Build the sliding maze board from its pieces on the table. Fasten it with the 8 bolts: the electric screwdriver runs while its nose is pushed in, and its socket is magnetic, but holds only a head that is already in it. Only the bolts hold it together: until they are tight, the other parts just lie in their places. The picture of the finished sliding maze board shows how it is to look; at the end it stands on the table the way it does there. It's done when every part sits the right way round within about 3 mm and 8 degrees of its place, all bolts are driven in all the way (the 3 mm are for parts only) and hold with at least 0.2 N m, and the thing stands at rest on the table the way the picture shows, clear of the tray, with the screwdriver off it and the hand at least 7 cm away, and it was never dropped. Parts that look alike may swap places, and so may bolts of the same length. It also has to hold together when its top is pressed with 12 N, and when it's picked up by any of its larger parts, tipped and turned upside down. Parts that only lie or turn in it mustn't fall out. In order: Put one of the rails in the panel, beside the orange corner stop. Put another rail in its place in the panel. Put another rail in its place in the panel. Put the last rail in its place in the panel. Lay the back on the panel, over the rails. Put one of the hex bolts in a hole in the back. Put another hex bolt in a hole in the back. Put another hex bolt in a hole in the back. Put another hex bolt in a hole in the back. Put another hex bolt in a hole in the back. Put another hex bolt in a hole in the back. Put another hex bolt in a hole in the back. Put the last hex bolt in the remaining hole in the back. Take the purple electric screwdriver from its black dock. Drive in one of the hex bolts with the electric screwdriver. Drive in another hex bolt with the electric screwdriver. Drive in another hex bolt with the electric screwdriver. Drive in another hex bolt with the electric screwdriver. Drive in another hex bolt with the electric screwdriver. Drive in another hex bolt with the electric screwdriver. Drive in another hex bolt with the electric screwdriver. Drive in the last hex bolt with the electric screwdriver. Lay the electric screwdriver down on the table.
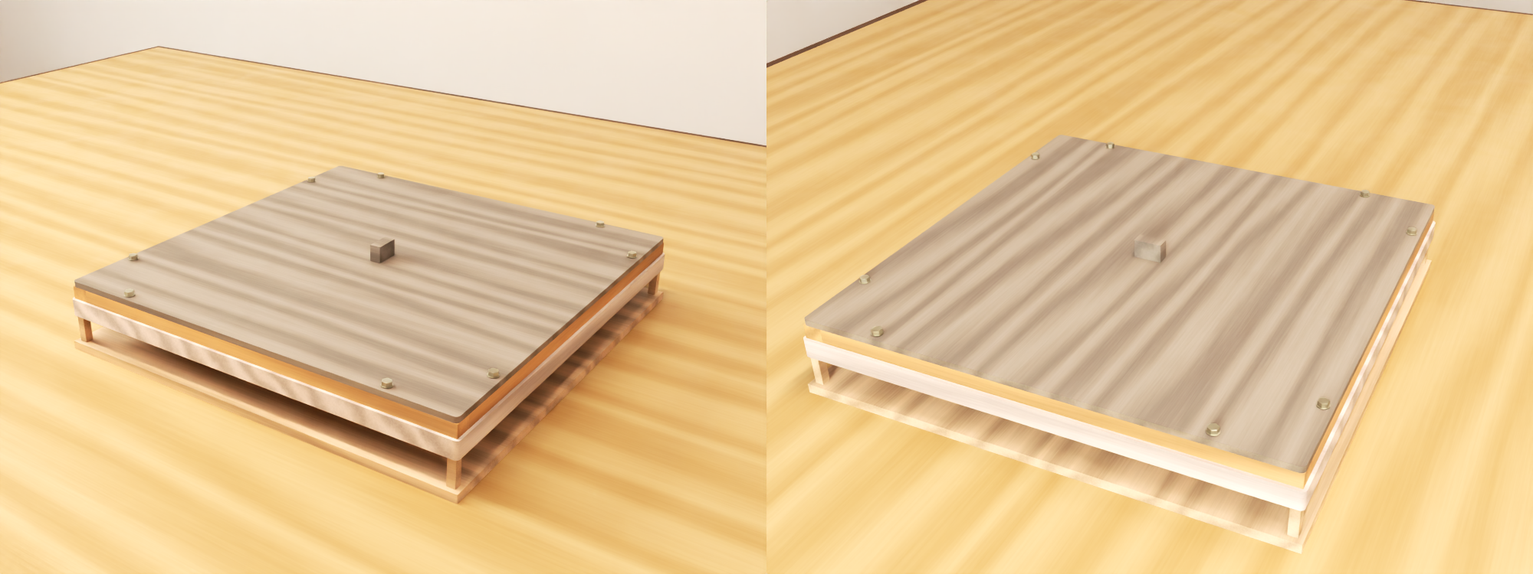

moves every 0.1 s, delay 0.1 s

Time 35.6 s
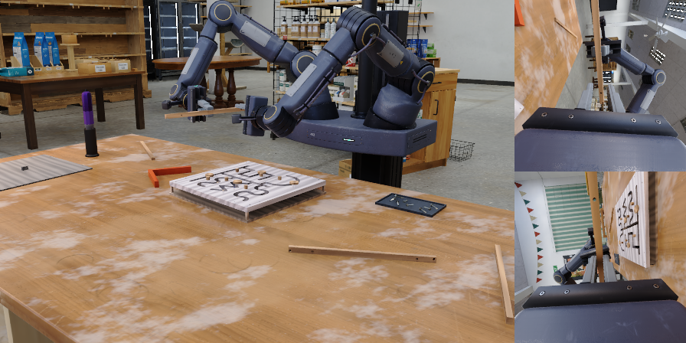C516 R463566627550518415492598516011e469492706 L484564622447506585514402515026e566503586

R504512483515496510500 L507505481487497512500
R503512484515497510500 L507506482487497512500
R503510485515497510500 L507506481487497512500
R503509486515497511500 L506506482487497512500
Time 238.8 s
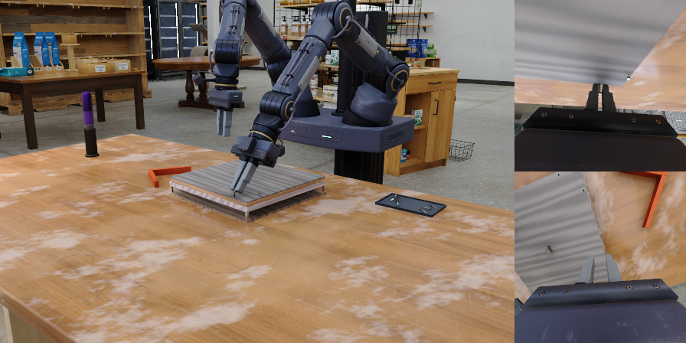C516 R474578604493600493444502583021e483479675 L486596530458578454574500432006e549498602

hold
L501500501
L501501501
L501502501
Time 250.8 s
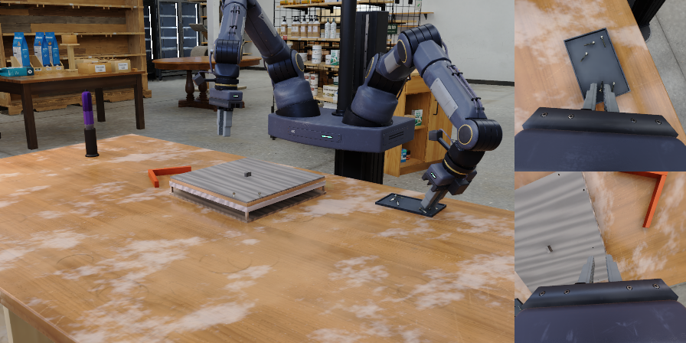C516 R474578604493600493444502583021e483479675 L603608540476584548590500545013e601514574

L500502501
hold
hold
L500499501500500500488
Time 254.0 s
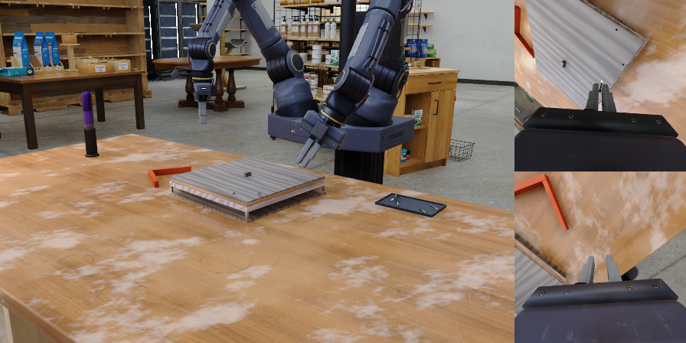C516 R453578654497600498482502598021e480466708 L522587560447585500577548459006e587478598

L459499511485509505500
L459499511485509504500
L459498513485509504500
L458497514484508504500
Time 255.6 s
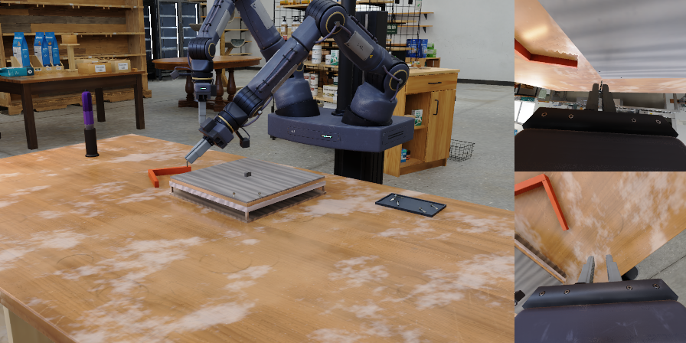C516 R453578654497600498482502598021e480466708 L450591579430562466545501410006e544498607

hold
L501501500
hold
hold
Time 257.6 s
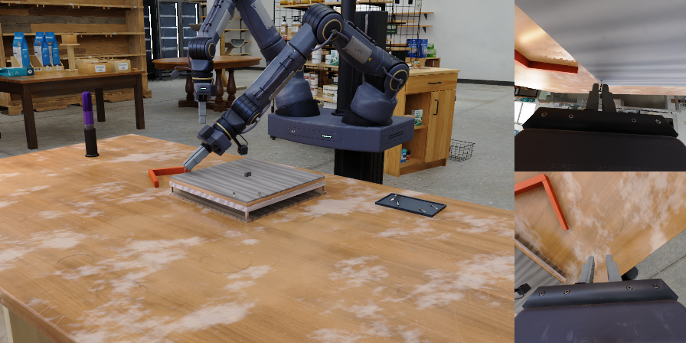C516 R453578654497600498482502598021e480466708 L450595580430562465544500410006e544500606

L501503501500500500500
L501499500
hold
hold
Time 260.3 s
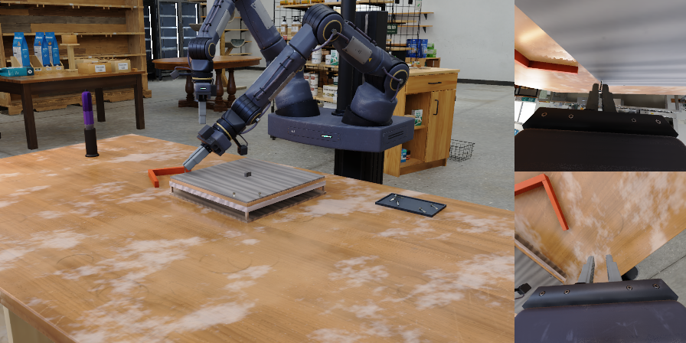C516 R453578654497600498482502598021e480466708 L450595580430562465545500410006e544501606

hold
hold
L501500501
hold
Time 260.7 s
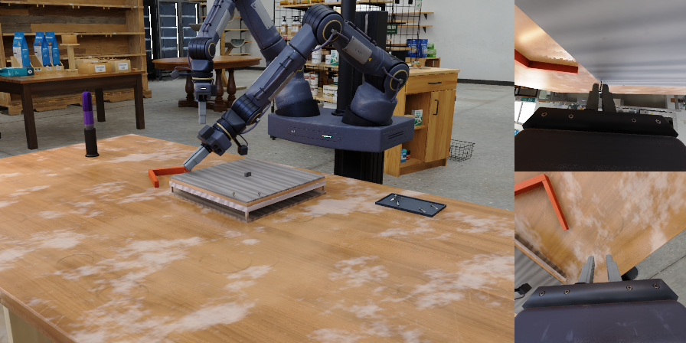C516 R453578654497600498482502598021e480466708 L450595580430562465545500410006e544501606

L500500501
L500500500
L501501500
hold
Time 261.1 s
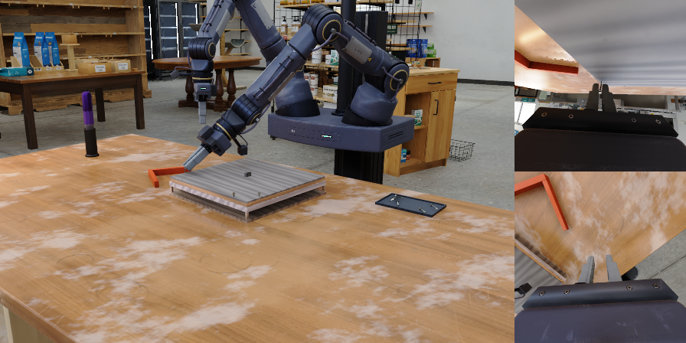C516 R453578654497600498482502598021e480466708 L450595580430562466544500410006e544501606

L501500500
L501500500
L501500500
L501500500
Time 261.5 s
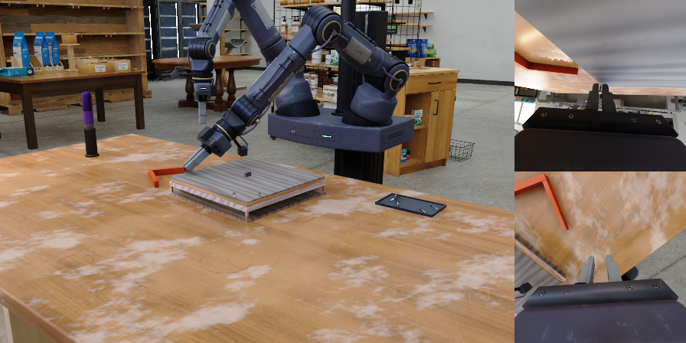C516 R453578654497600498482502598021e480466708 L450596580430562465544500410006e544501606

L501501500
hold
L501500500
L501500500
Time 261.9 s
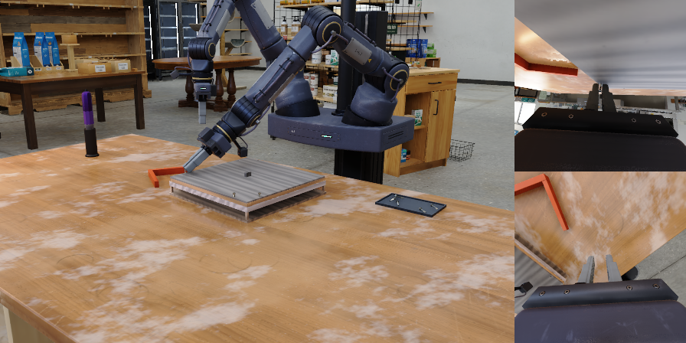C516 R453578654497600498482502598021e480466708 L450596580430562465544500410006e544502606

L501501500
L501501501
hold
hold
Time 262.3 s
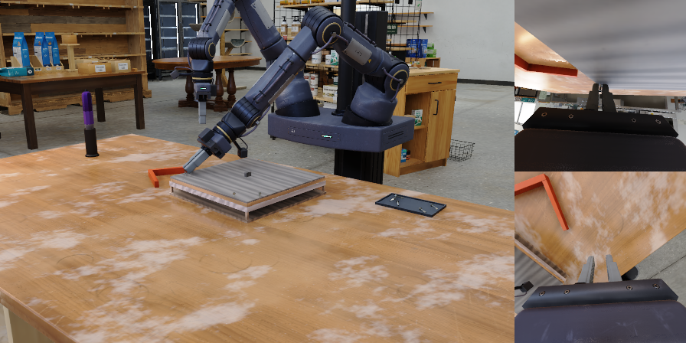C516 R453578654497600498482502598021e480466708 L450597580430562465545500410006e544502605

hold
hold
hold
hold
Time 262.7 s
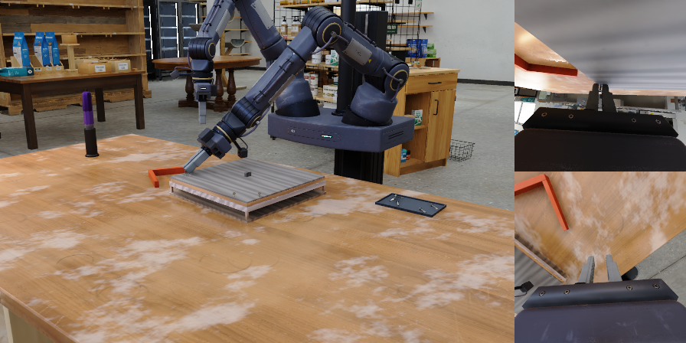C516 R453578654497600498482502598021e480466708 L450597580430562465545500410006e544502605

hold
hold
hold
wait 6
L501500501500500500509
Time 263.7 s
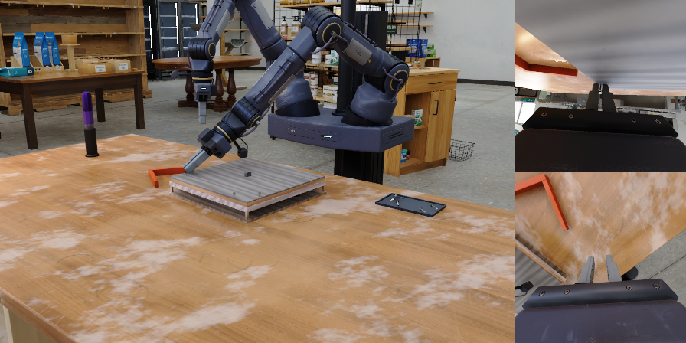C516 R453578654497600498482502598021e480466708 L450597580430562465545500410006e544502605

L501499500
L501498500
hold
L501498500500500499500
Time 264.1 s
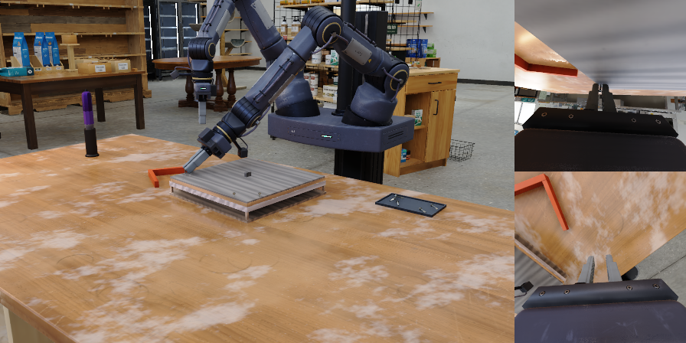C516 R453578654497600498482502598021e480466708 L450597580430562465545500410007e544502606

L501498500501500498500
L501499500501500498500
L503501501503500494500
L504502501505500490500
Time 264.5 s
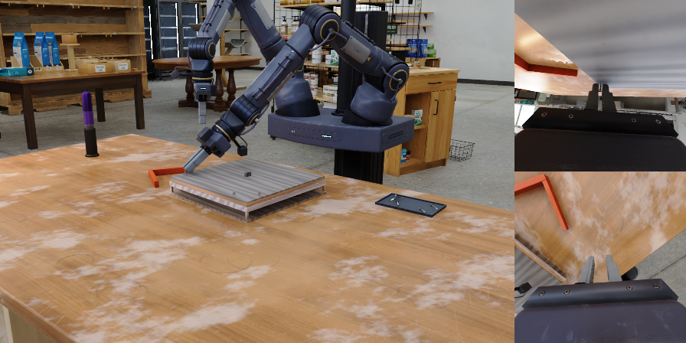C516 R453578654497600498482502598021e480466708 L450597579433567467544500410007e541500611

L503501501506500487509
L502500501507500486500e466508566
L502499502507499486500
L502499501506499485500
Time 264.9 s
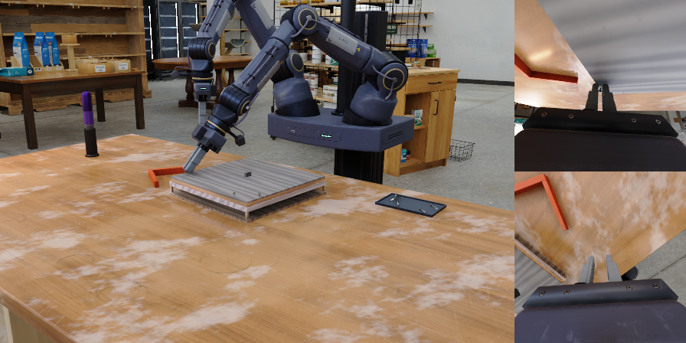C516 R453578654497600498482502598021e480466708 L450597580448582475545501411007e528501635

L502500500507500485500
L502501500507500485497
L503501500507500485500
L501499500498500504500
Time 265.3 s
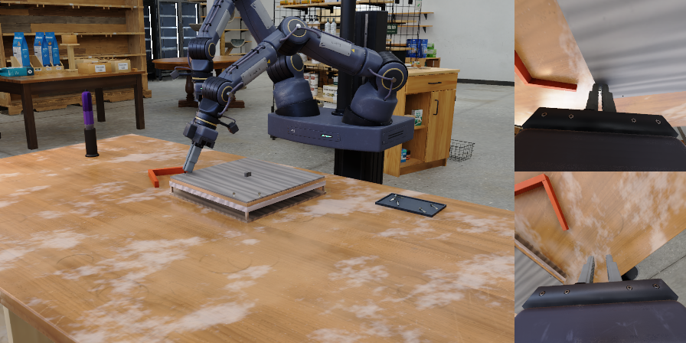C516 R453578654497600498482502598021e480466708 L451597580468594484545500411006e524511637

L501499500495500511509
L503499501498500505500
L501500500501500500497
hold
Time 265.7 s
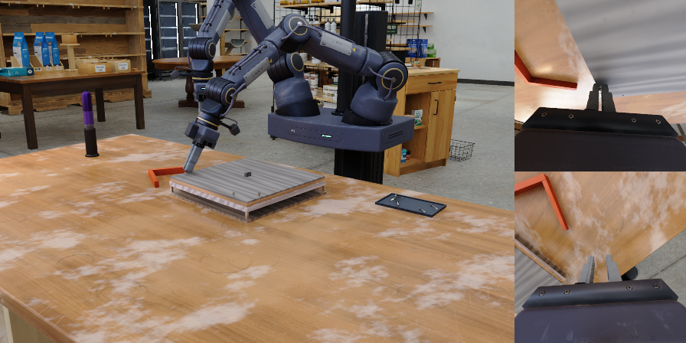C516 R453578654497600498482502598021e480466708 L450597580460589480545501411005e525507638

hold
L502499501500500500509
hold
hold
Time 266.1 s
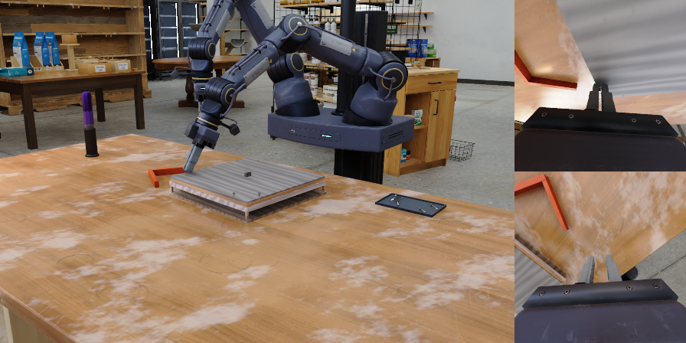C516 R453578654497600498482502598021e480466708 L450597580460589480545501411005e525507638

hold
L501499500
hold
hold
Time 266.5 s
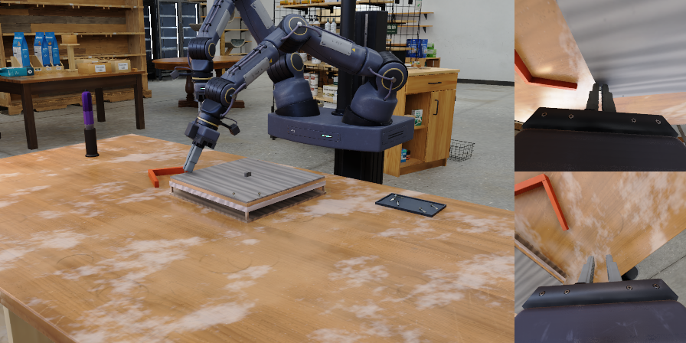C516 R453578654497600498482502598021e480466708 L451597580460589480545501411005e525507638

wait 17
L502496500500500500490
L506487499
L514482497499502499515
L529484492497504497508
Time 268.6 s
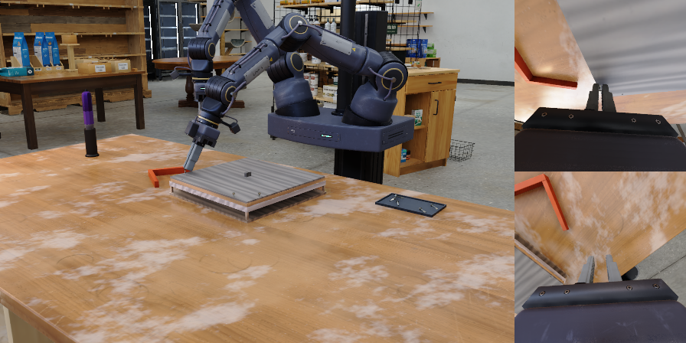C516 R453578654497600498482502598021e480466708 L452594579460589480545500410004e527502639

L542489488494507495500
L550493486493509493500e515474498
L553497486492511491500
L555499485491512490500
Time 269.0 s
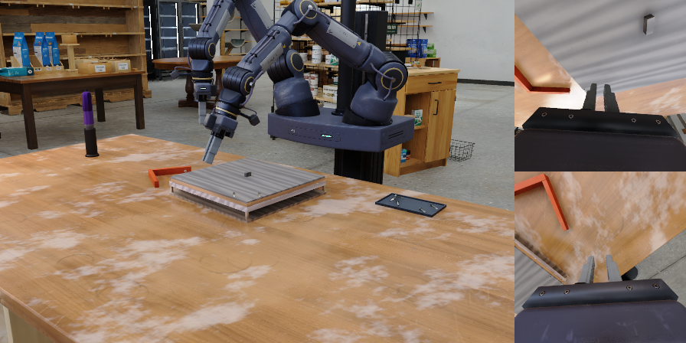C516 R453578654497600498482502598021e480466708 L470590574465591477534489406013e534491637

L555500485491513490500
L552500485492513490500
L551500485492513489500
L548499486493512488500e511490496
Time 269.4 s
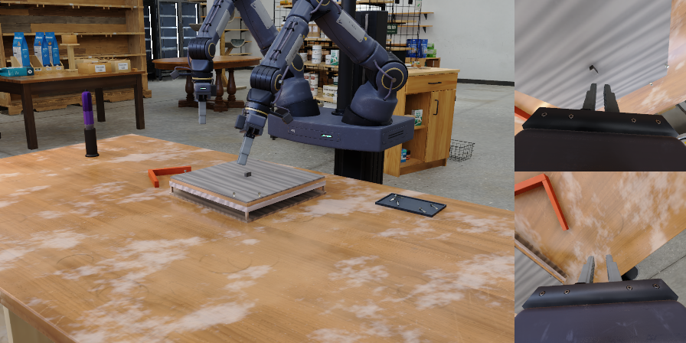C516 R453578654497600498482502598021e480466708 L493590568474592471511473404013e542482633

L546499487493512488500
L546500488493513488500
L544500488493513489500
L545500488493513488500
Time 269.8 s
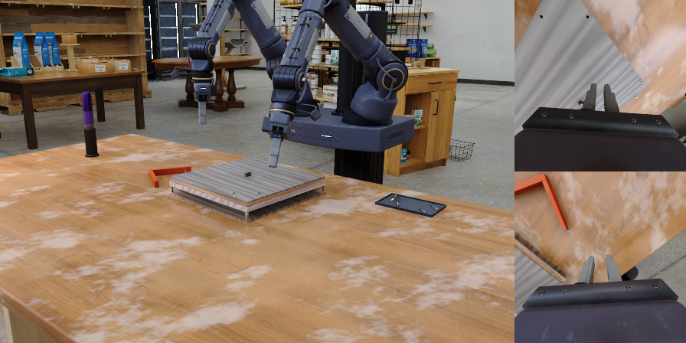C516 R453578654497600498482502598021e480466708 L513590562484592465487463408013e548478630

L544499489494513488500
L544499488495513487500
L546499487495513487500
L545499488495512487500
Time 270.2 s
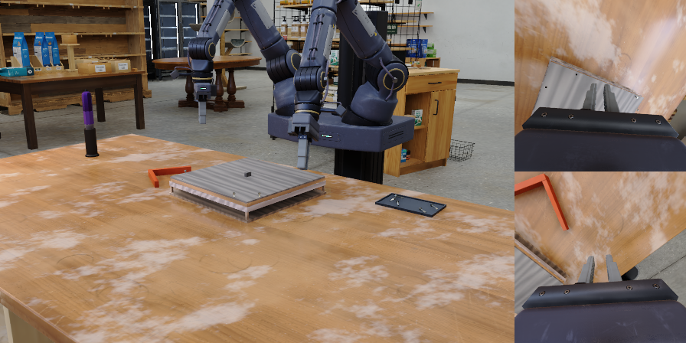C516 R453578654497600498482502598021e480466708 L533590557493591459461460417013e553475627

L545499487495512487500
L544498487496513487500
L546498487496513486500
L547498487496512486500
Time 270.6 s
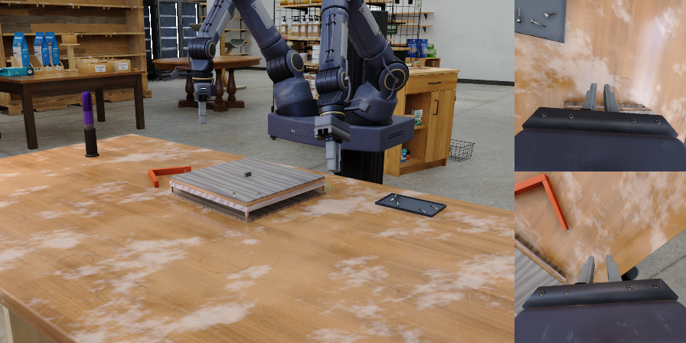C516 R453578654497600498482502598021e480466708 L552589551502589454438465429013e557474623

L548499487497512487500
L549498487497512486500
L552498486497512486500
L552501487498511486500
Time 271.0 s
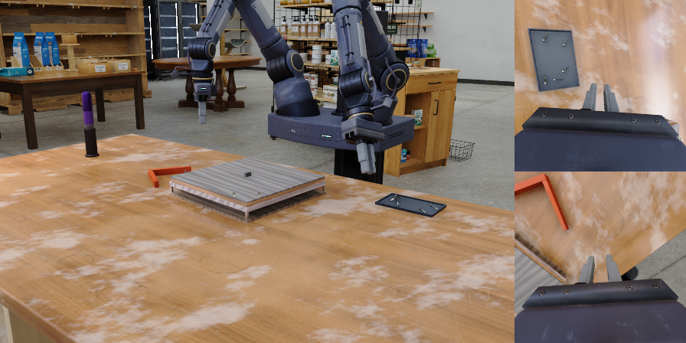C516 R454578654497600498482502598021e480466708 L573589545511585448420477444013e561474617

L553506487498510486500
L549514487499510487500e503518472
L540521489499509489500
L527527492499506491500
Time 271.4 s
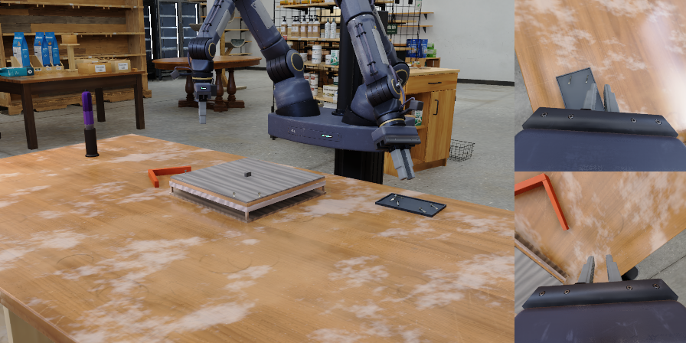C516 R453577654497600498482502598021e480466708 L595594539519581445409493458013e562481606

L512528496499504494500
L503524499
L501517501500501499500
L500508501
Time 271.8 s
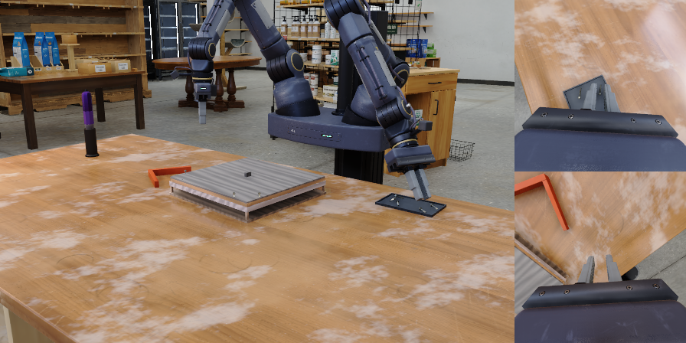C516 R453578654497600498482502598021e480466708 L600605537522579443407500463013e556493600

hold
hold
hold
hold
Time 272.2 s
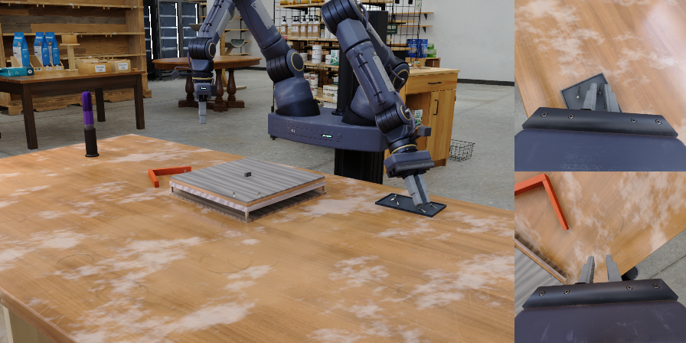C516 R454577654497600498482502598021e480466708 L600606537522579443407500464013e556494599

hold
hold
hold
hold
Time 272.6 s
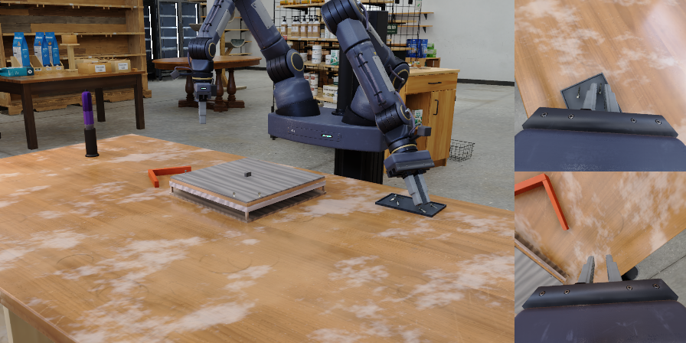C516 R453578654497600498482502598021e480466708 L600606537522579443407500464013e556494599

hold
hold
hold
hold
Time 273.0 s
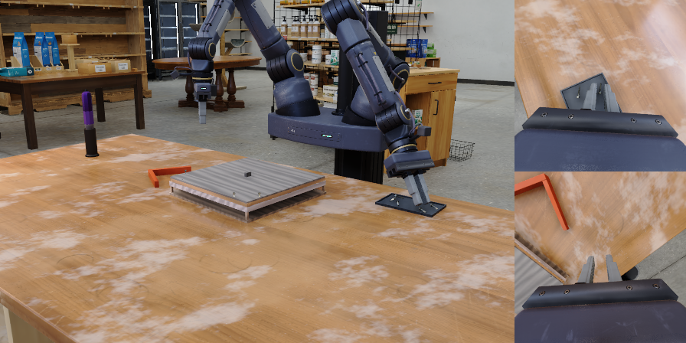C516 R453578654497600498482502598021e480466708 L600606537522579443407500464013e556494599

hold
hold
hold
hold
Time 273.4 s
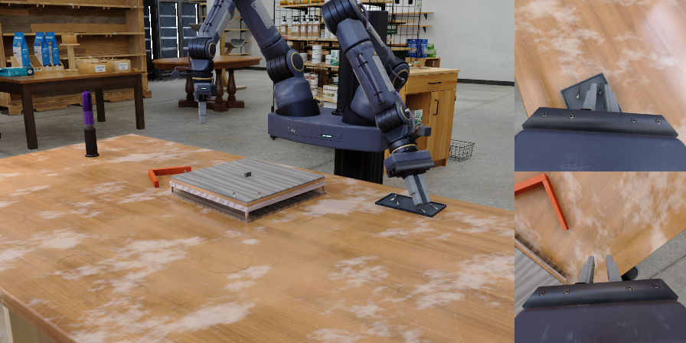C516 R453578654497600498482502598021e480466708 L600606537522579443407500464013e556494599

hold
hold
hold
hold
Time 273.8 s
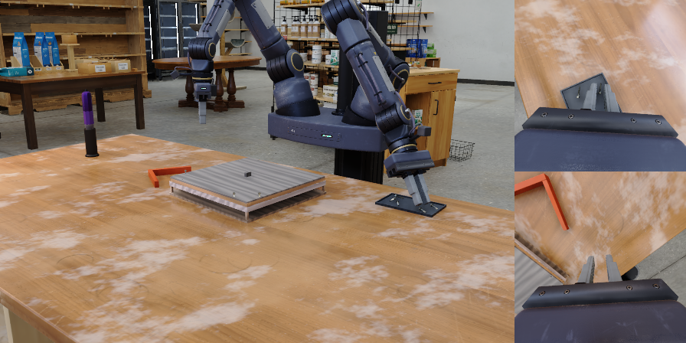C516 R453578654497600498482502598021e480466708 L600606537522579443407500464013e556494599

hold
hold
hold
hold
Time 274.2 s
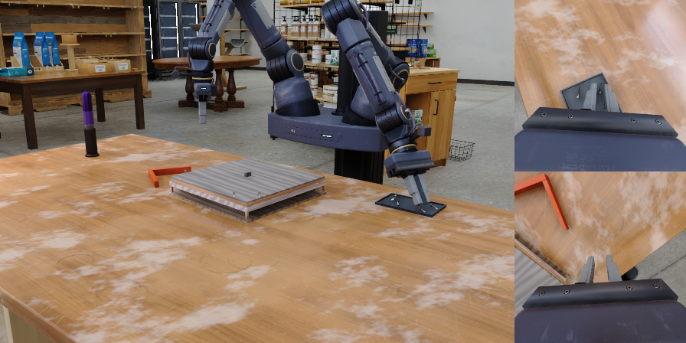C516 R453578654497600498482502598021e480466708 L600606537522579443407500464013e556494599

hold
hold
hold
hold
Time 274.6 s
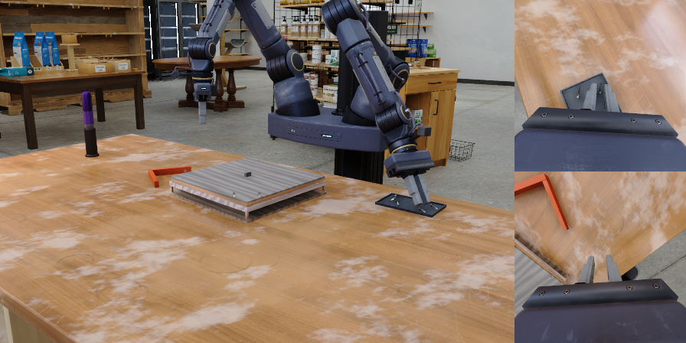C516 R453578654497600498482502598021e480466708 L600606537522579443407500464013e556494599

hold
hold
hold
L501500501
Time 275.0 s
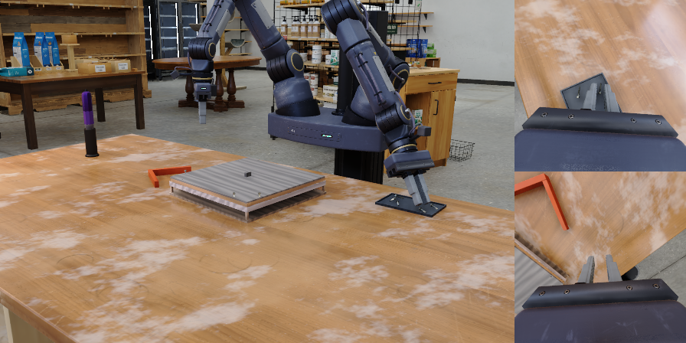C516 R453578654497600498482502598021e480466708 L600606537522579443407500464013e556494599

L500502500500502500500
L500505500500504500500
L500506500
L500505500
